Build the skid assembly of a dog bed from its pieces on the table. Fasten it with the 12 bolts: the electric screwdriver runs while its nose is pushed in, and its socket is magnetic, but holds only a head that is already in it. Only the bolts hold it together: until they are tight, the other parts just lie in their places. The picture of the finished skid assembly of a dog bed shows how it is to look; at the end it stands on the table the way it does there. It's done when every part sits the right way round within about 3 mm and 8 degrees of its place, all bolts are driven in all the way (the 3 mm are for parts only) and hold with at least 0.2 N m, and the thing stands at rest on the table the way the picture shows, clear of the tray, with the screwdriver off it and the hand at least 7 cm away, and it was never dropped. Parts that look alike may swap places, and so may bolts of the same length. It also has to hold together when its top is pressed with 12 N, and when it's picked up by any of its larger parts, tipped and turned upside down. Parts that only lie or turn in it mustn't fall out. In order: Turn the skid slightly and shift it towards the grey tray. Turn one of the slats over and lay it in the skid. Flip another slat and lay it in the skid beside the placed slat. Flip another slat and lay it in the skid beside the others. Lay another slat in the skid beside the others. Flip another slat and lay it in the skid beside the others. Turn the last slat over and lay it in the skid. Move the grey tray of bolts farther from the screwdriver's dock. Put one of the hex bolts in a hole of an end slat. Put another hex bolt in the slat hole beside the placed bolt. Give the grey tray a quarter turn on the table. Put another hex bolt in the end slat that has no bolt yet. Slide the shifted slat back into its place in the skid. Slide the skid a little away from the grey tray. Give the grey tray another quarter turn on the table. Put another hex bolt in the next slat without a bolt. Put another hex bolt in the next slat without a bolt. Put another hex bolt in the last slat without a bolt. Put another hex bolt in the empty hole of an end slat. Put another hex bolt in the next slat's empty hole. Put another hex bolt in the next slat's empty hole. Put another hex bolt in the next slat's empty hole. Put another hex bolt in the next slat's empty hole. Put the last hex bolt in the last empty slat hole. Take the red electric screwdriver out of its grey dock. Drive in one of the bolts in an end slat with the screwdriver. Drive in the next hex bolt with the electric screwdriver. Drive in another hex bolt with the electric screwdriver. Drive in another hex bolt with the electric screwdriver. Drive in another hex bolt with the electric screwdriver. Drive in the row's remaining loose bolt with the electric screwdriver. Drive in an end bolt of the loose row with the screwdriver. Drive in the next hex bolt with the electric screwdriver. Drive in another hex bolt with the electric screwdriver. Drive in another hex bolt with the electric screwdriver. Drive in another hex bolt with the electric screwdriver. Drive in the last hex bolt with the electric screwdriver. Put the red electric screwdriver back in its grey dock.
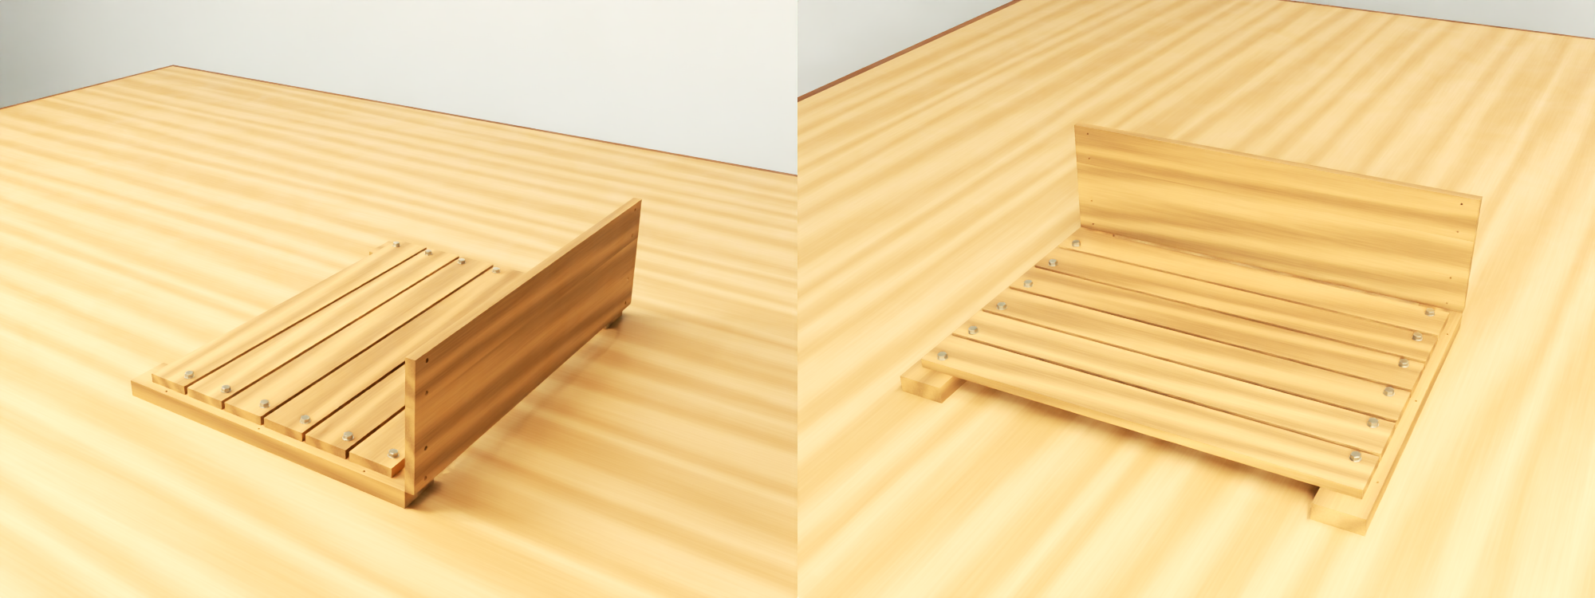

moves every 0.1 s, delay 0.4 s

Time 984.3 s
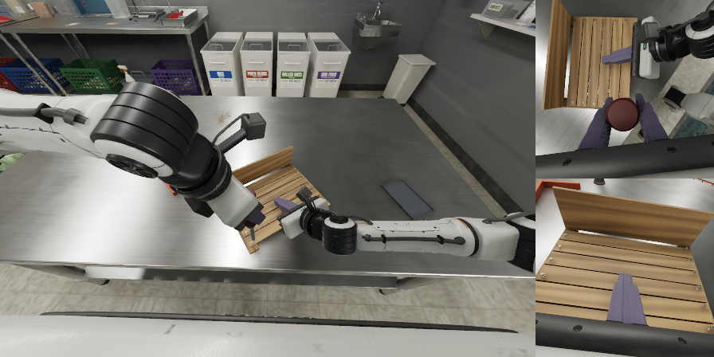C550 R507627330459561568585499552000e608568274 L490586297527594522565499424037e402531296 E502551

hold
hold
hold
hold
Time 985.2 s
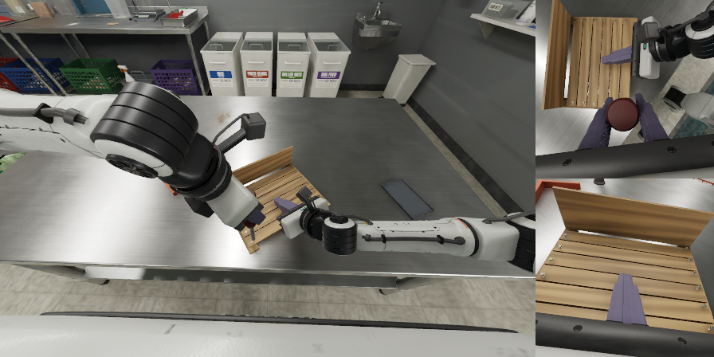C550 R507627330459561568585499552000e608568274 L490586297527594522565499424037e402531296 E502551

hold
hold
hold
hold
hold
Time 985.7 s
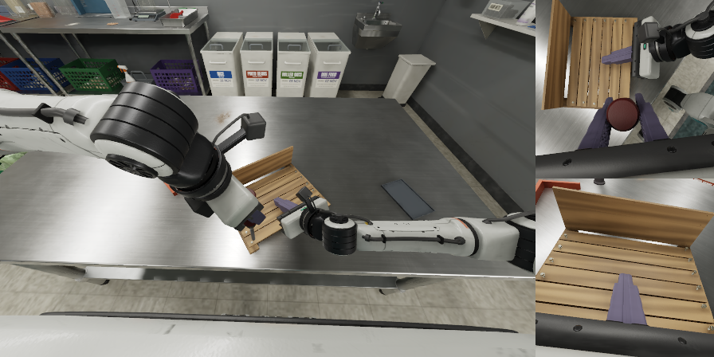C550 R507627330459561568585499552000e608568274 L490586297527594522565499424037e402531296 E502551

hold
hold
hold
hold
hold
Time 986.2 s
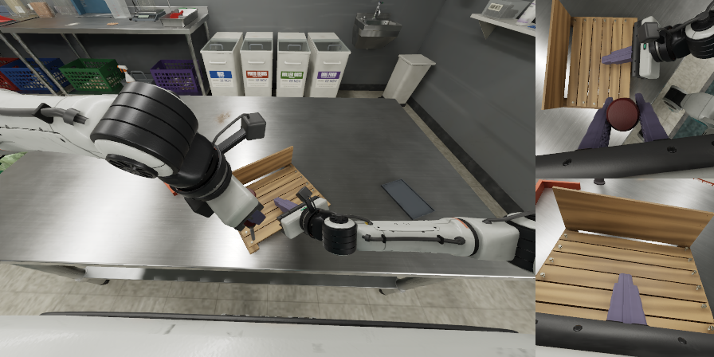C550 R507627330459561568585499552000e608568274 L490586297527594522565499424037e402531296 E502551

hold
L499502500
L498507500
L497511500
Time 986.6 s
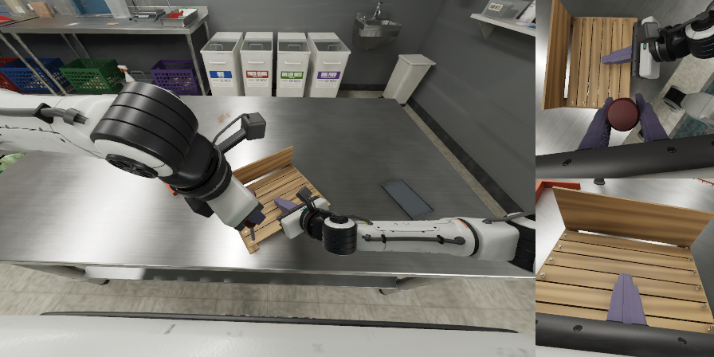C550 R507627330459561568585499552000e608568274 L490586297527594522565499424037e402531296 E502551

L497513501
L498512500
L499509500
L499507500
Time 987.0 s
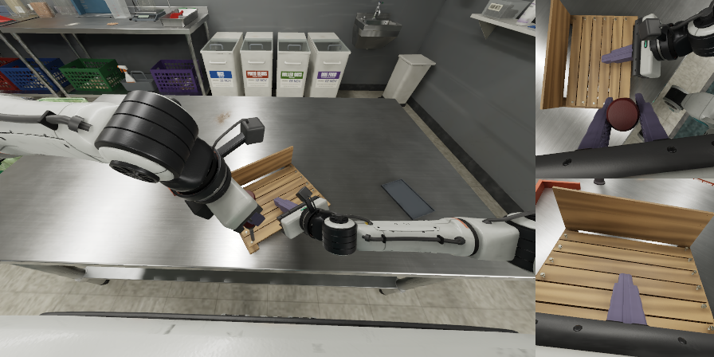C550 R507627330459561568585499552000e608568274 L489589297527594522565499424037e401533296 E502551

L499507500
L499509500
L499508500
L499509501
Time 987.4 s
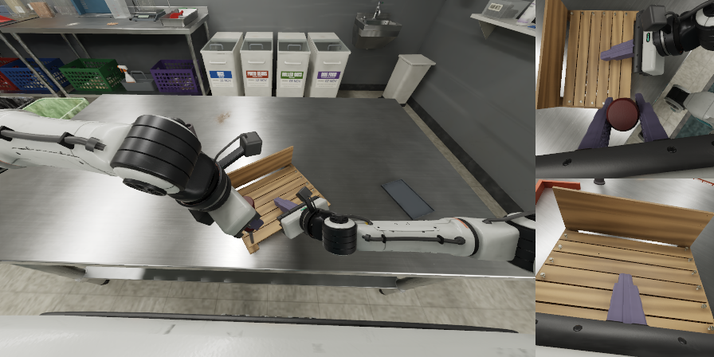C550 R507627330459561568585499552000e608568274 L489593297527594522565499424037e400535295 E502551

hold
hold
hold
hold
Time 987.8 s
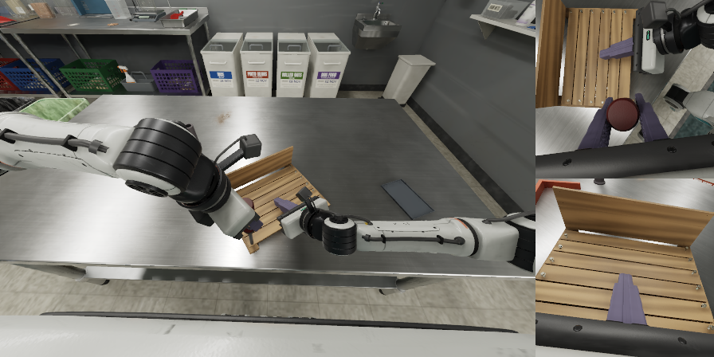C550 R508627330459561568585499552000e608568275 L488594297526594522565499424037e400536296 E502551

hold
hold
hold
hold
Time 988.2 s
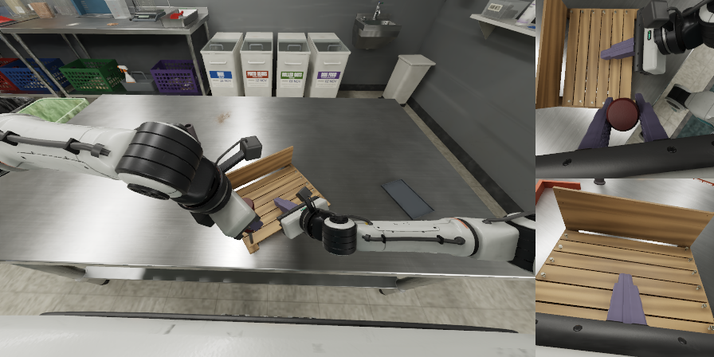C550 R507627330459561568585499552000e608568275 L489595298527594522565500424037e400536295 E502551

hold
hold
L500506500
hold
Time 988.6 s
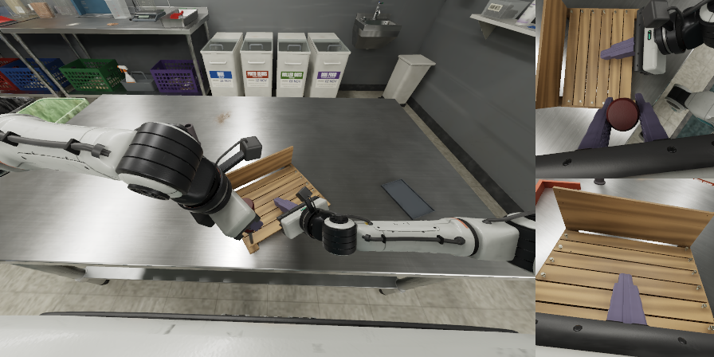C550 R507627330459561568585500552000e608568275 L489595297527594522565500424037e400536295 E502551

hold
L500506500
hold
L500507500
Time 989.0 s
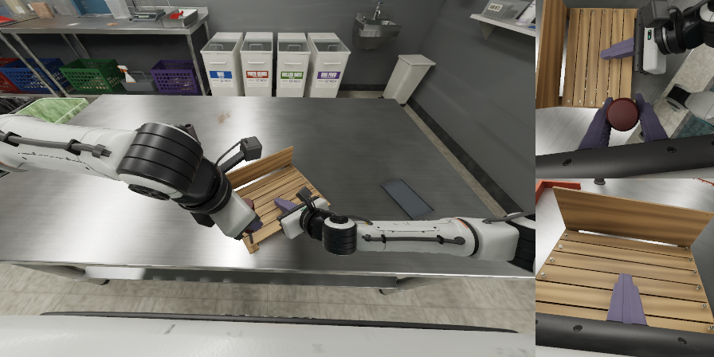C550 R507627330459561568585500552000e608568275 L489595298527594522565499424037e400536295 E502551

hold
hold
hold
L500507500
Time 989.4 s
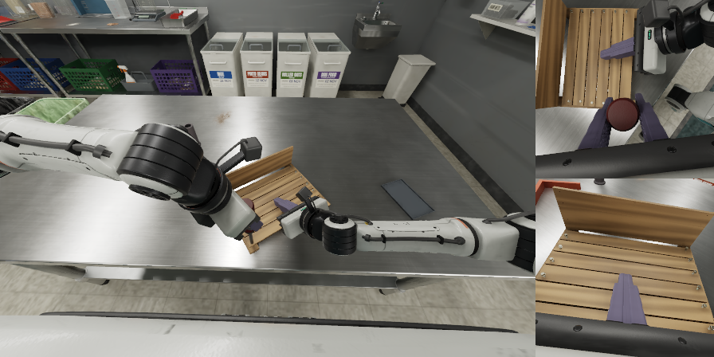C550 R507627330459561568585499552000e608568275 L489595298527594522565499424037e400537295 E502551

hold
hold
L500507500
hold
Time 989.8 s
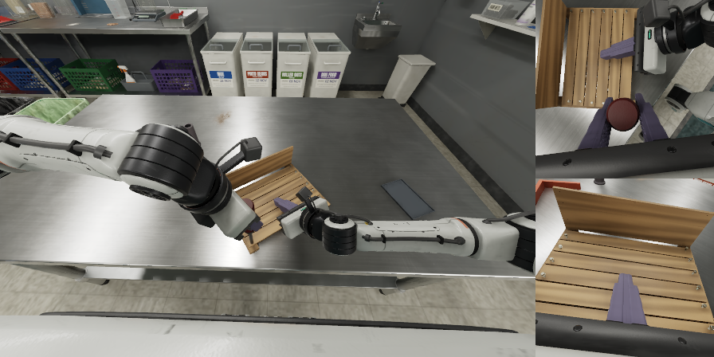C550 R507627330459561568585499552000e608568275 L489595298527594522565499424037e400537295 E502551

L500507500
L500508500
hold
hold
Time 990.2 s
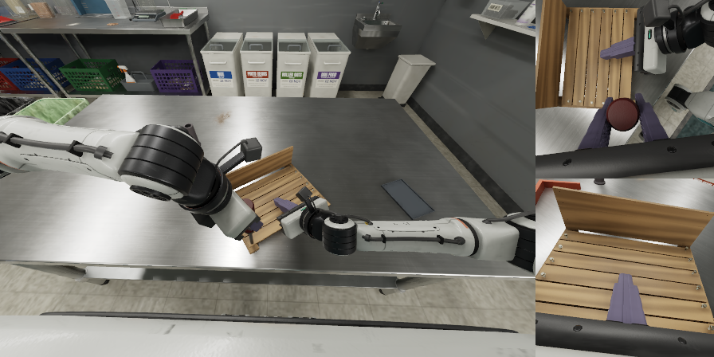C550 R507627330459561568585499552000e608568275 L489595298527594522565499424037e400537295 E502551

hold
hold
hold
hold
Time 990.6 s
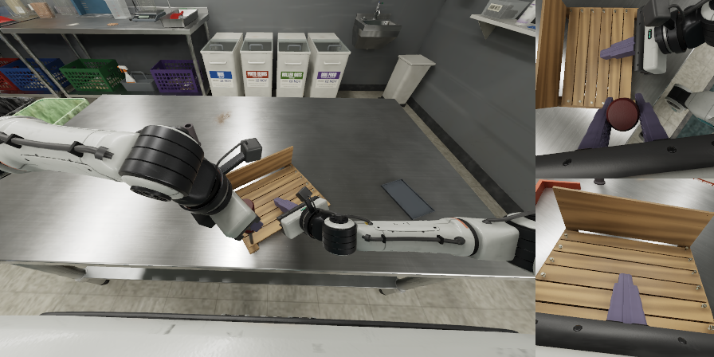C550 R507627330459561568585499552000e608568275 L489596298527594522565499424037e400537295 E502551

hold
hold
hold
hold
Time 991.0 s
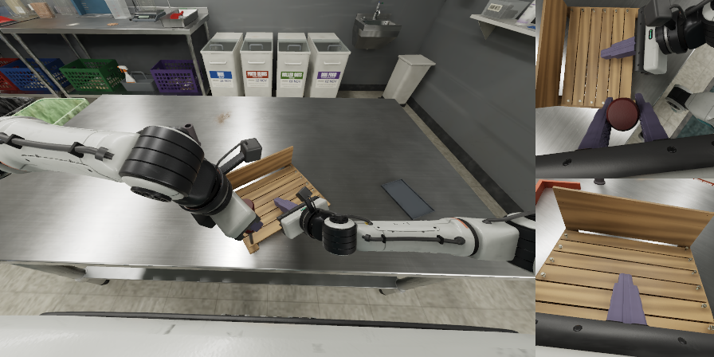C550 R507627330459561568585499552000e608568275 L489596298527594522565499424037e400537295 E502551

hold
hold
hold
hold
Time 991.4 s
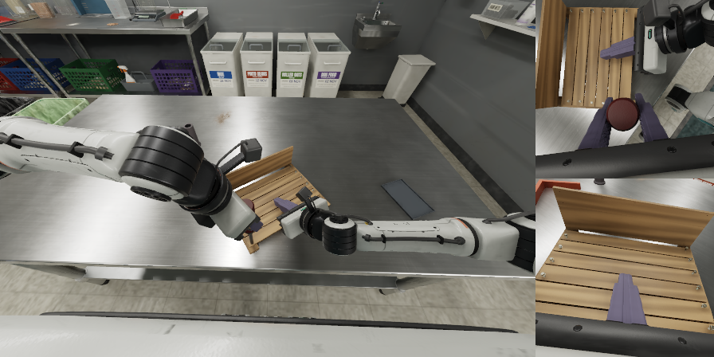C550 R507627330459561568585499552000e608568275 L489596298527594522565499424037e400537295 E502551

hold
hold
hold
hold
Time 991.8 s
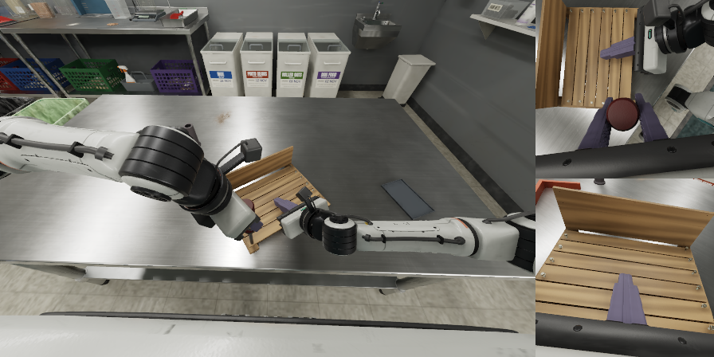C550 R507627330459561568585499552000e608568275 L489596298527594522565499424037e400537295 E502551

hold
hold
hold
hold
hold
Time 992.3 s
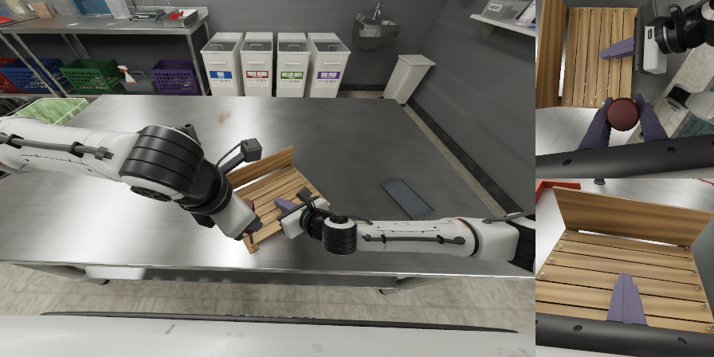C550 R507627330459561568585499552000e608568275 L489596298527594522565499424037e400537295 E502551

hold
hold
hold
hold
